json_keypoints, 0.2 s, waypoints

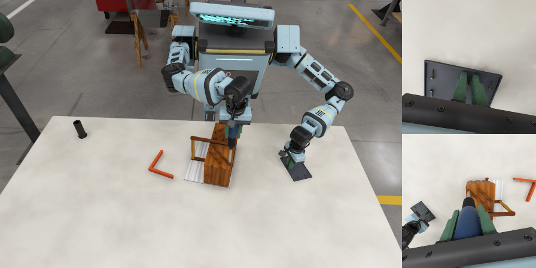R 571 -14 1097, 0 0 -100, 0 -100 0, 34. L 454 298 775, 0 0 -100, -96 -29 0, 11. Base. Camera 1283 -98 1823, -70 -4 -71, -5 100 0
{"right": {"points": [570.3, -14.4, 1216.5, 570.5, 12.7, 1096.5, 570.8, -41.3, 1096.5]}, "left": {"points": [453.8, 297.6, 895.4, 439.6, 293.5, 775.3, 469.0, 302.4, 775.5]}, "base": [0.0, 0.0, 0.000]}

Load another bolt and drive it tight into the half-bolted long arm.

{"right": {"points": [569.9, -15.0, 1217.6, 570.2, -4.1, 1097.7, 570.2, -24.7, 1097.5]}, "left": {"points": [453.5, 297.0, 894.9, 439.2, 292.9, 774.9, 468.6, 301.8, 775.0]}, "base": [-0.1, -0.3, 0.000]}
